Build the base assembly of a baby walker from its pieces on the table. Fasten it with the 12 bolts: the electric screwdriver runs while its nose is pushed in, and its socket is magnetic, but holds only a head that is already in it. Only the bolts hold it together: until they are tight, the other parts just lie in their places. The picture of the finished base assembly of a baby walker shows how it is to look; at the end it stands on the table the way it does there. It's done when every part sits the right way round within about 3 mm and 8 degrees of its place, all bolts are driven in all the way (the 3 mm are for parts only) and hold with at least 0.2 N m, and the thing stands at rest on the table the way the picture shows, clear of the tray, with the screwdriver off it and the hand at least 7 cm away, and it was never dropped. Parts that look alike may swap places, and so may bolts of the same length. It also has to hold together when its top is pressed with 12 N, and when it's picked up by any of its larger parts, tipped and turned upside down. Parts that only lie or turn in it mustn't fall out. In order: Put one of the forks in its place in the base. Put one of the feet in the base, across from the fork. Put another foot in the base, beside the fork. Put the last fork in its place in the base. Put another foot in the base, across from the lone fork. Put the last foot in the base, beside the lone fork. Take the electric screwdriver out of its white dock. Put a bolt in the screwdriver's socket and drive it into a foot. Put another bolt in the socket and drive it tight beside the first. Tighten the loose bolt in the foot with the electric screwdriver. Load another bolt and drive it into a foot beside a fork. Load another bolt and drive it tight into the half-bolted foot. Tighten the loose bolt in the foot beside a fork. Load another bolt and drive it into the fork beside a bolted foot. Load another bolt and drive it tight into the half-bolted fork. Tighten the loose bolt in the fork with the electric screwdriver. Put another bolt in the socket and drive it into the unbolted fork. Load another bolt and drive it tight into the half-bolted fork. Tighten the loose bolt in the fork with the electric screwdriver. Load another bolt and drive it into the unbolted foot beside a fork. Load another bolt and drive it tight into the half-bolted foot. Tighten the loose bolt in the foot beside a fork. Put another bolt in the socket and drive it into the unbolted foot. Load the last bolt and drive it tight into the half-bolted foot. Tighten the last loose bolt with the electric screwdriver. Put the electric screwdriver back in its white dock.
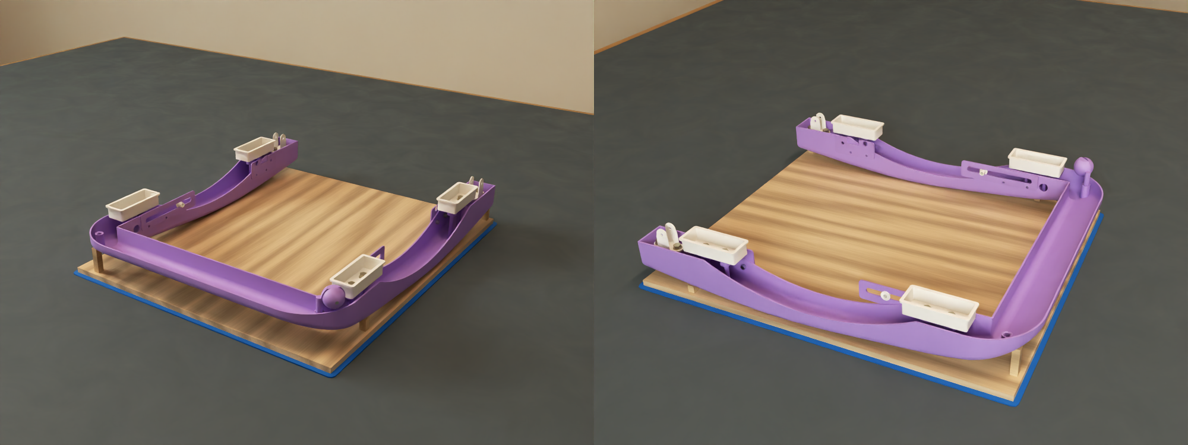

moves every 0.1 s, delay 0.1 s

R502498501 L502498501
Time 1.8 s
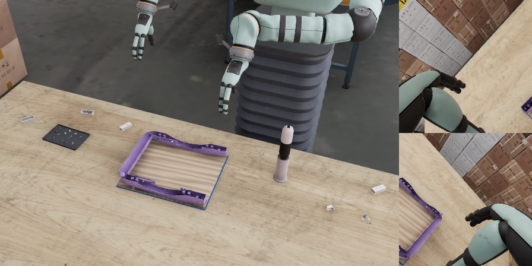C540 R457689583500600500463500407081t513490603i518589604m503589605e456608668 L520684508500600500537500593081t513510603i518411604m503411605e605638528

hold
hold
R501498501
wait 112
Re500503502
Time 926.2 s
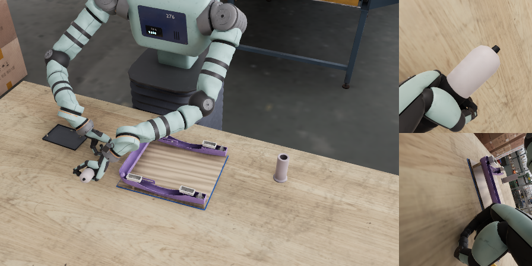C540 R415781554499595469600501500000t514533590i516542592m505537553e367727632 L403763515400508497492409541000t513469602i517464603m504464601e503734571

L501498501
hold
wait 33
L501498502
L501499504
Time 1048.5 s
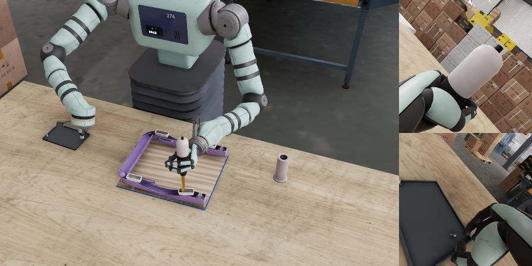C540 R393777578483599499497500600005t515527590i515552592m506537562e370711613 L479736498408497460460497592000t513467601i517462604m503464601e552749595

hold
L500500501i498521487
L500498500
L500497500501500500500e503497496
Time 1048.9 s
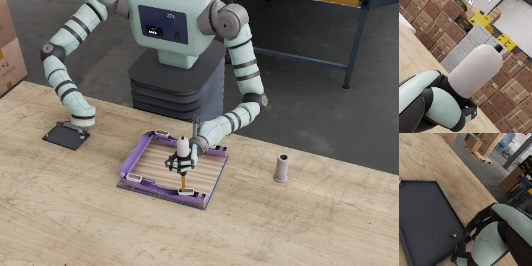C540 R393777578483599499497500600005t515527590i515552592m506537562e370711613 L479735498408497460460497592000t513468601i517462604m503464601e552749595

L500497501
hold
hold
hold
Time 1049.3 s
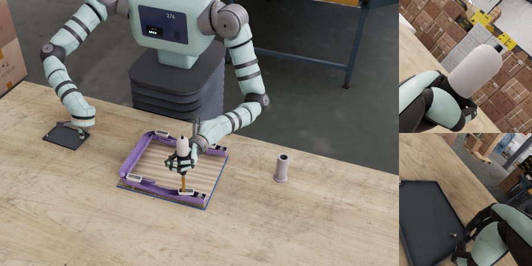C540 R393777578483599499497500600005t515527590i515552592m506537562e370711613 L479735498408498460460496592000t513468601i517462604m503464601e553748594

hold
hold
hold
Li498522486
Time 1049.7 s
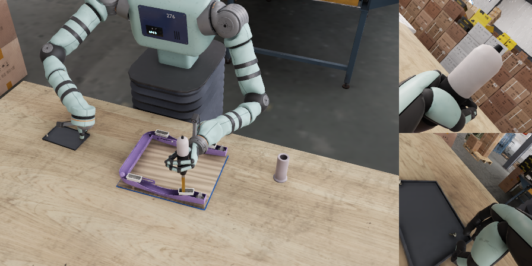C540 R393777578483599499497500600005t515527590i515552592m506537562e370711613 L479735498408498460460496592000t513468601i517462604m503464601e553748594

hold
L500498501500500500500t506484494
hold
hold
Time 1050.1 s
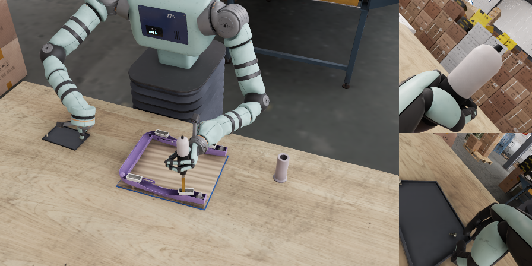C540 R393777578483599499497500600005t515527590i515552592m506537562e370711613 L479735498408498460460497592000t513468601i517462604m503464601e553748594

hold
hold
hold
hold
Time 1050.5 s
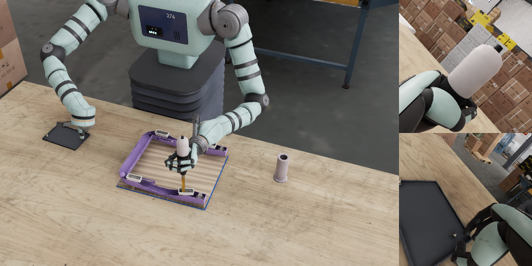C540 R393777578483599499497500600005t515527590i515552592m506537562e370711613 L479735498408498460460496592000t513468601i517462604m503464601e553748594

hold
hold
hold
hold
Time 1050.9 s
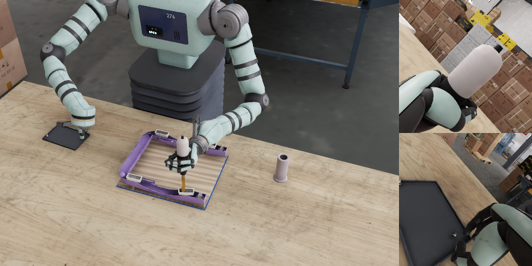C540 R393777578483599499497500600005t515527590i515552592m506537562e370711613 L479735498408498460460496592000t513468601i517462604m503464601e553748594

hold
hold
L501499502
L501500502t506485495
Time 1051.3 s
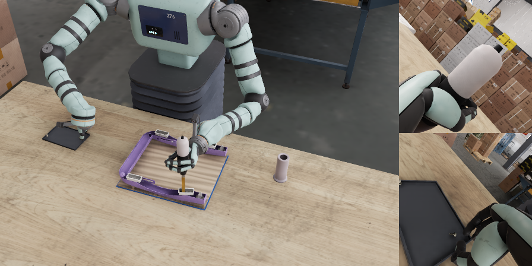C540 R393777578483599499497500600005t515527590i515552592m506537562e370711613 L479735498408498460460496592000t513468601i517462604m503464601e553748594

L500501502
L500502502500500501500
L500502503
L500502503
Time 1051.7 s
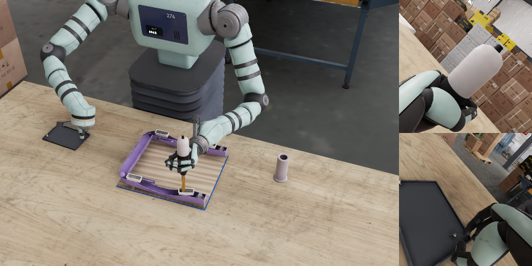C540 R393777578483599499497500600005t515527590i515552592m506537562e370711613 L479735498408497460460497592000t513468601i517462604m504464601e553748595

L500503502500500501500
hold
L500502501
hold
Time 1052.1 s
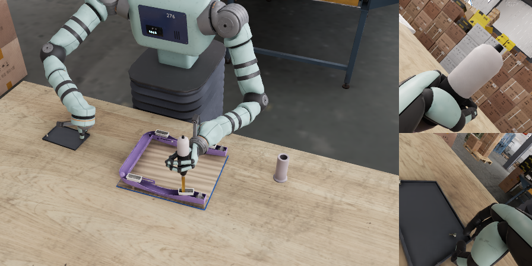C540 R393777578483599499497500600005t515527590i515552592m506537562e370711613 L479736499408497460460497592000t513468601i517462604m504464601e553749596

L500502501
hold
hold
hold
